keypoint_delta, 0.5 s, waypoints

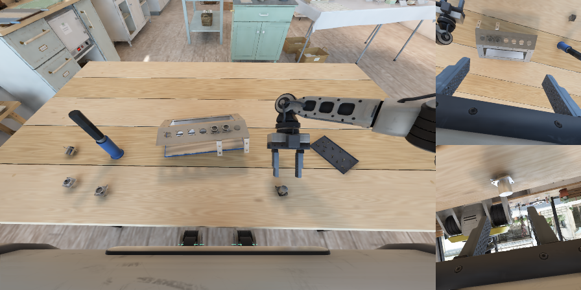R 210 418 187, -3 54 -84, 100 -1 -4, 56. L -52 -31 288, 0 100 0, -100 0 0, 110. Base. Head 0 55. Camera 497, 0 82 57, 100 0 0

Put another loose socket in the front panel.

R500518500500498498500499500 L500500500 B500500500
